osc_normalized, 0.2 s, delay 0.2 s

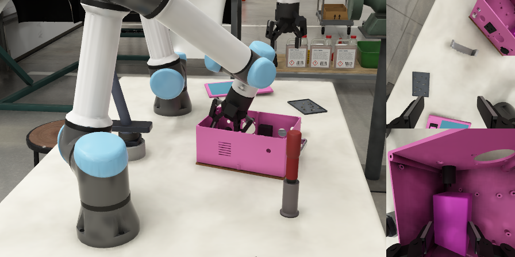R 296 12 91, -39 12 -91, 88 -25 -41, 58. L 479 330 282, 0 0 -100, -87 -50 0, 85. Camera 427 -1422 690, -14 91 -38, 99 15 -2

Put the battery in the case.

[-0.012, 0.003, 0.002, 0.000, 0.000, 0.000, -0.36, 0.000, 0.000, 0.000, 0.000, 0.000, 0.000, -1.00]
